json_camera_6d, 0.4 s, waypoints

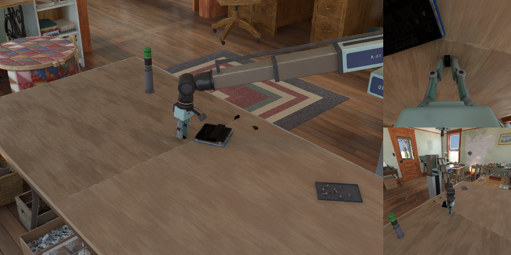R -38 24 1991, -9 84 53, -59 39 -71, 20. Base. Camera 1040, -1 -86 -50
{"arm": {"position": [-0.038, 0.024, 1.991], "rotation": [0.799, 0.381, -0.465, -0.594, 0.385, -0.706], "gripper": 0.020}, "base": [0.000, 0.000, 0.000]}

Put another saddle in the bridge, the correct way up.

{"arm": {"position": [-0.041, 0.023, 1.990], "rotation": [0.804, 0.304, -0.511, -0.595, 0.410, -0.691], "gripper": 0.020}, "base": [0.000, 0.000, 0.000]}
